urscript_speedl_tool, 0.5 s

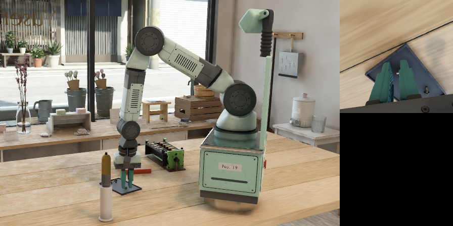R -144 592 1564, -2 100 8, -97 0 -26, 15. Camera 623, 1 20 98, 100 -3 0

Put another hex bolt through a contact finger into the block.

speedl(in_tool([0.003, 0.000, 0.023, -0.01, -0.03, 0.00]), a=5)
rq_move(214)
